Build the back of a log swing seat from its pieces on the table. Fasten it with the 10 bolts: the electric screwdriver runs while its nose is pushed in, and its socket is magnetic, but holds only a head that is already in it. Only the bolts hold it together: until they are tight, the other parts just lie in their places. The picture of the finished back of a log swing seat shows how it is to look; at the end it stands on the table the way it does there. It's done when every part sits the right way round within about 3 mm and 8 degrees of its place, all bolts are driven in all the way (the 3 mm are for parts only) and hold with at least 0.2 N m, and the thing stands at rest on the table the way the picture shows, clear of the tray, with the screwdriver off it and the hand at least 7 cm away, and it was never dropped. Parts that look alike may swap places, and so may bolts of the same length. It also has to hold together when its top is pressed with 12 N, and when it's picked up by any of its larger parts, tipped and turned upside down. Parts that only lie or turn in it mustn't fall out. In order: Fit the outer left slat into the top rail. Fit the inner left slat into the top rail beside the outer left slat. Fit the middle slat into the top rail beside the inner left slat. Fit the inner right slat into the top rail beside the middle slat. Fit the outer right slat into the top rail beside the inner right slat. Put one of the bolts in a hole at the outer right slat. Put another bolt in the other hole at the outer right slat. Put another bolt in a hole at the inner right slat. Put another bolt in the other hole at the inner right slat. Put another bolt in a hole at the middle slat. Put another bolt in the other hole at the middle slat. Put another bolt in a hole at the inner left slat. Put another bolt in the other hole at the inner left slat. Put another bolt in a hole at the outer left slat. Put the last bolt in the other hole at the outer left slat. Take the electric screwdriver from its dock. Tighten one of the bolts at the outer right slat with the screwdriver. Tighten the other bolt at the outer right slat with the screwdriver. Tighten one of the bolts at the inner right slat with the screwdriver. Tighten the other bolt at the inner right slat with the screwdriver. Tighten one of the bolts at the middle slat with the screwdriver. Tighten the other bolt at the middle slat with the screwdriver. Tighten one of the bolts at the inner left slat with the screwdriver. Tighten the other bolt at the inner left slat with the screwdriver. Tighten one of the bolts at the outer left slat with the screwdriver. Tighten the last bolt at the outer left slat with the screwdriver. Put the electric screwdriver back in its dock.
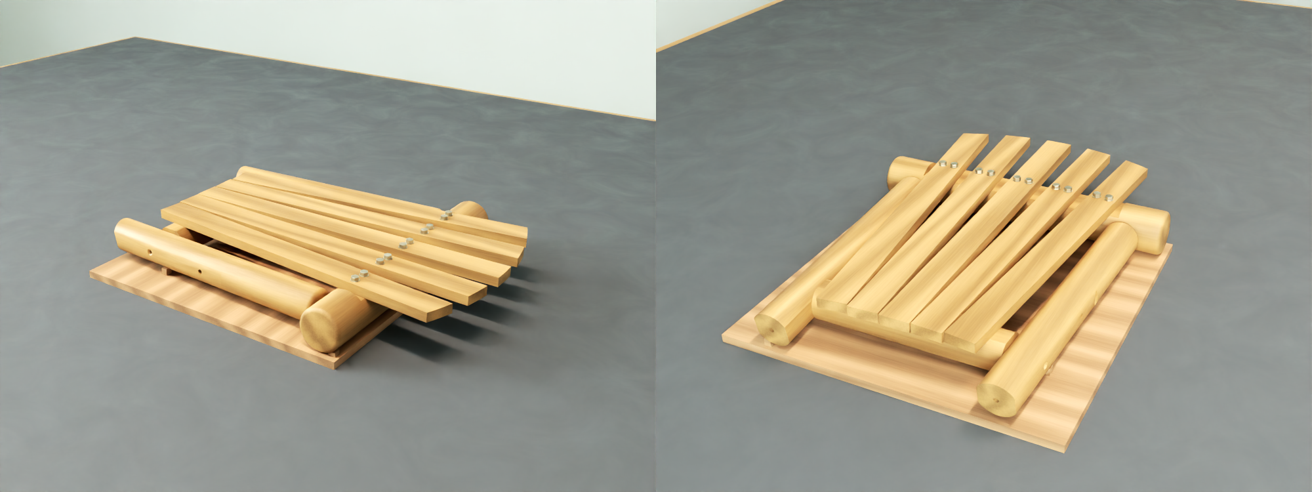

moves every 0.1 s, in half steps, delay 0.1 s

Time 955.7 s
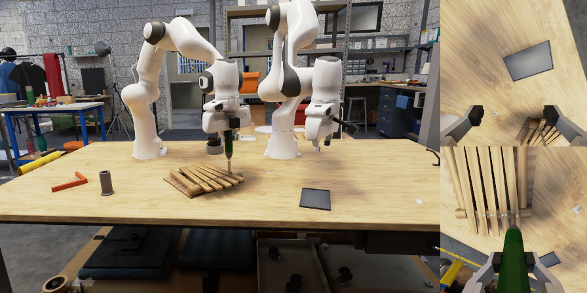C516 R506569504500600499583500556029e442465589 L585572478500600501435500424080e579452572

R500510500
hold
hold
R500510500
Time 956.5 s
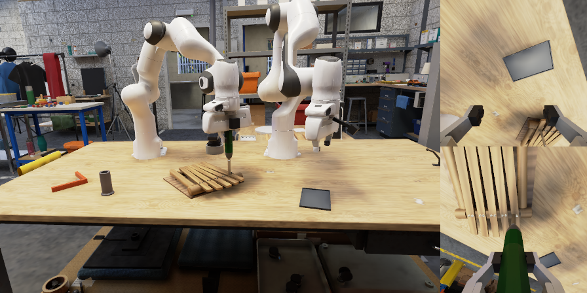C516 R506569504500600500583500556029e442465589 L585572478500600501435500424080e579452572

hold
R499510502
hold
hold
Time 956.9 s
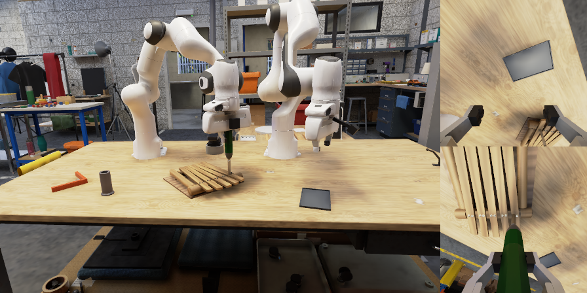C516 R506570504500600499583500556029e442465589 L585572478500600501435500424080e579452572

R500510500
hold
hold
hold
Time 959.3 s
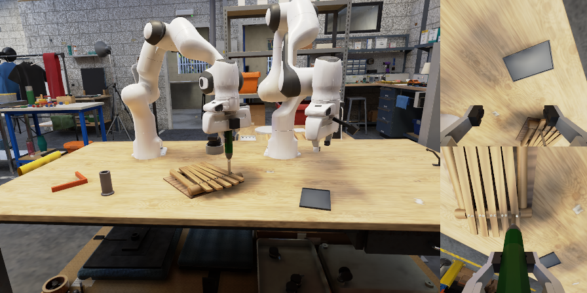C516 R506570504500600500583500556029e442465589 L585572478500600501435500424080e579452572

R499496502
R499494502
R500496500
R500494500
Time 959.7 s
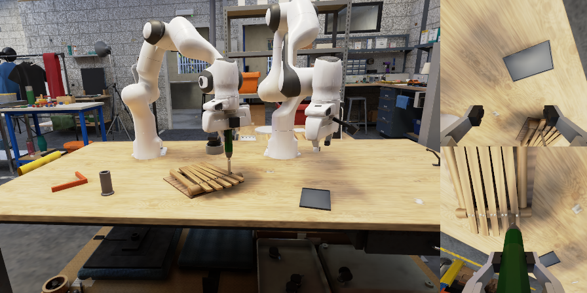C516 R506569504501600499583500556029e441465589 L585572478500600501435500424080e579452572

R500494500500496500500
R501494498500486500500
R501492498500480500500
R501494498500486500500
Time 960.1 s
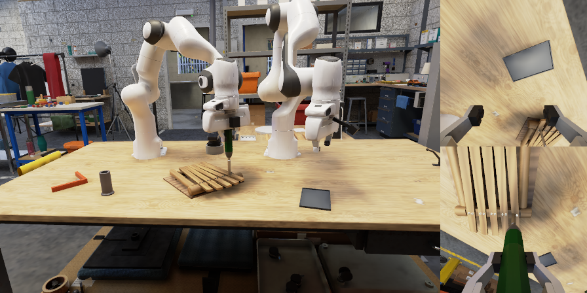C516 R506568504501600499579500562029e441464589 L585572478500600501435500424080e579452572

hold
hold
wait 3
R500496500
R500492500
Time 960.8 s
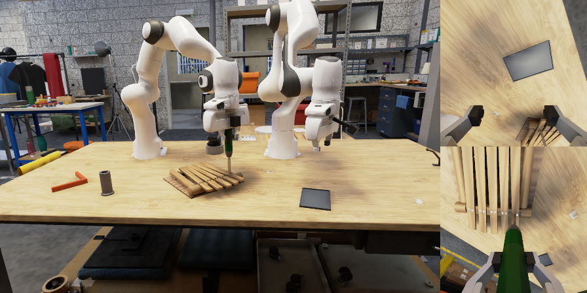C516 R506568504501600499576500565029e440464589 L585572478500600501435500424080e579452572

R505488497502502501500
R511488491507506504500
R518492485511510510500e531526489
R523496480513512511500
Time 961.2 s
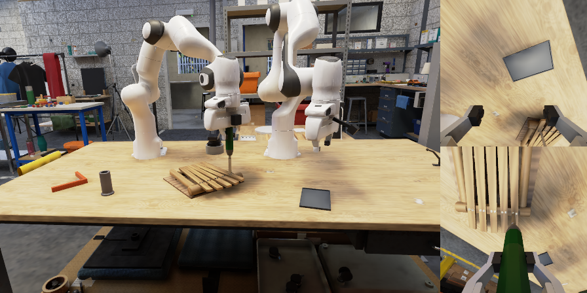C516 R508566503499600501577500563029e441465588 L585572478500600501435500424080e579452572

R526500483513510511500
R519500485510508508500
R511500493505504504500
R503500497502502501500
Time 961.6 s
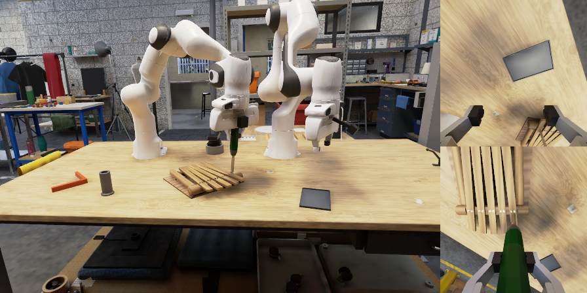C516 R512566500492599511582500557029e449473584 L585572478500600501435500424080e579452572

hold
R500498500
hold
hold
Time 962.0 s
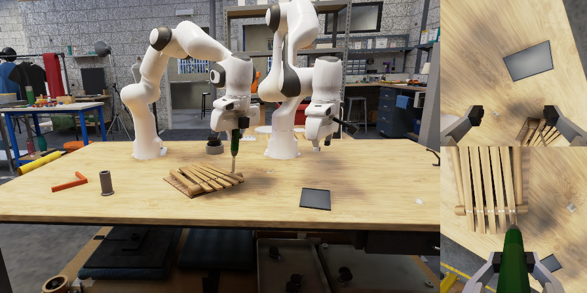C516 R513566500492599512583500556029e449473583 L585572478500600501435500424080e579452572

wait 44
R497500501
R496502507
R495502509
R495502509
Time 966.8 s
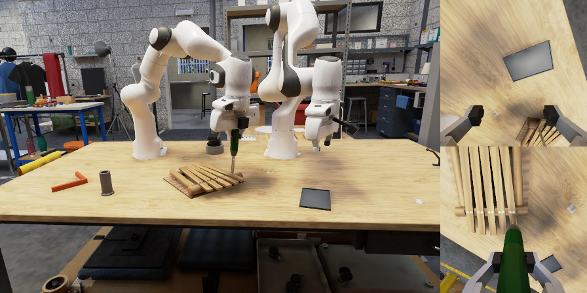C516 R512567501492599512583500556029e449473584 L585572478500600501435500424080e579452572

R496502505
R499502504
R499502504
hold
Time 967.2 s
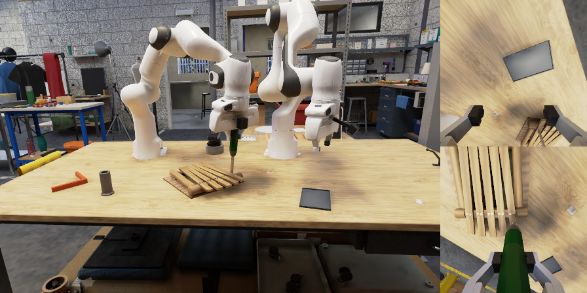C516 R511567501492599512583500556029e448472584 L585572478500600501435500424080e579452572

hold
R499502502
R498502506498500499500
R498502508497500497500
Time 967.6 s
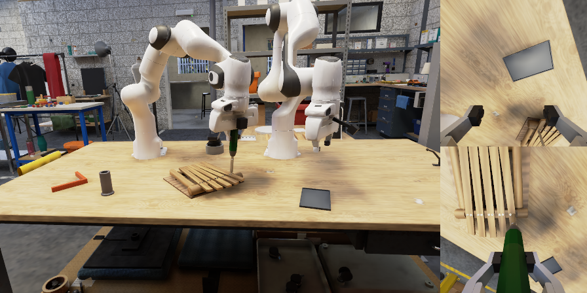C516 R511567502492599512583500556029e448472584 L585572478500600501435500424080e579452572

R495502509495500496500
R492504510495500496500
R492504512494500494500
R492504512492500493500
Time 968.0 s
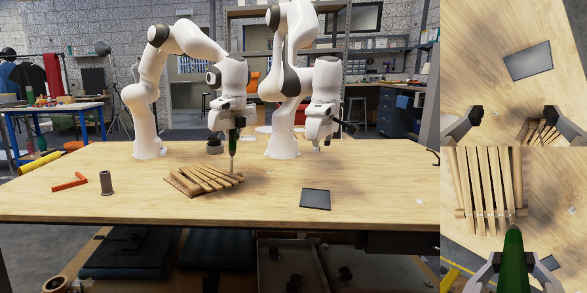C516 R510567504495600506583500556029e446469587 L585572478500600501435500424080e579452572

R492504512494500494500
R492504510494500494500
R493504508496500494500
R496506505497500497500
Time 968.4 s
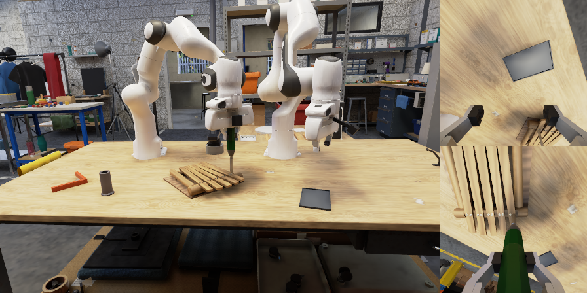C516 R509567506500600500583500556029e442465590 L585572478500600501435500424080e579452572

R499504502
R500506500
R500508500
hold
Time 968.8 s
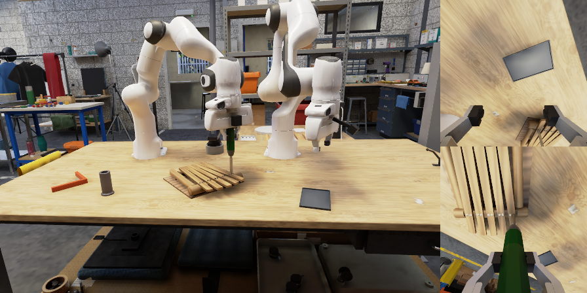C516 R508568506500600499583500556029e441464590 L585572478500600501435500424080e579452572

R499506502
hold
hold
hold
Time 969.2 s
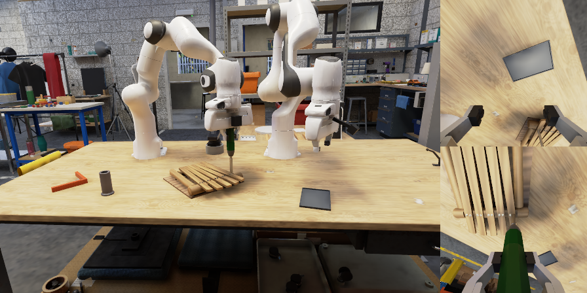C516 R508568506501600499583500556029e441464591 L585572478500600501435500424080e579452572

hold
hold
hold
R500506500
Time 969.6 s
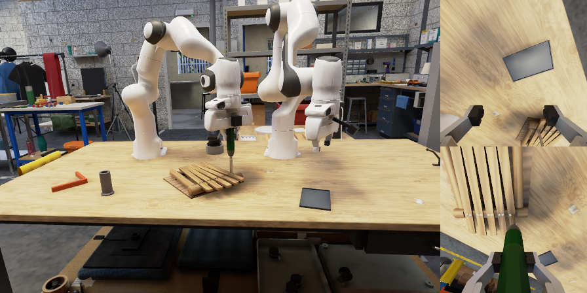C516 R508568506501600499583500556029e441464591 L585572478500600501435500424080e579452572

R500508500
R500510500
R500510500
hold
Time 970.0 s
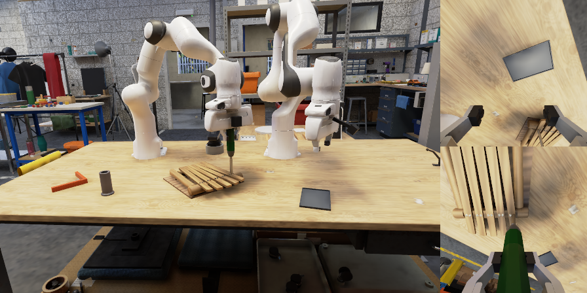C516 R508568506500600499583500556029e442465590 L585572478500600501435500424080e579452572

hold
hold
R500510500
hold
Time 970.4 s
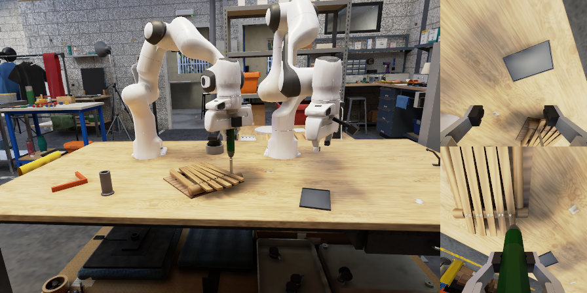C516 R508568506500600499583500556029e442465590 L585572478500600501435500424080e579452572

R499508502
hold
hold
R500508500
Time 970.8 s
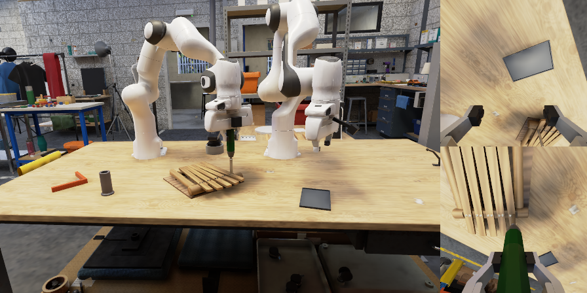C516 R508569506500600499583500556029e442465590 L585572478500600501435500424080e579452572

hold
R500510500
hold
hold
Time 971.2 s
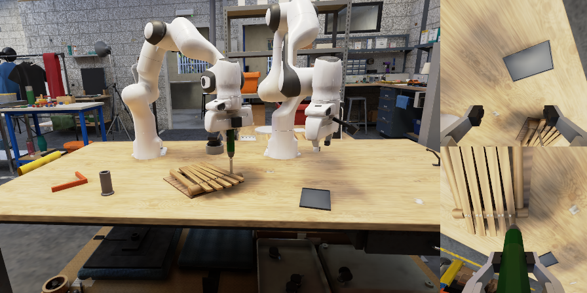C516 R508569506500600499583500556029e442465590 L585572478500600501435500424080e579452572

R499508502
R499510502
hold
hold
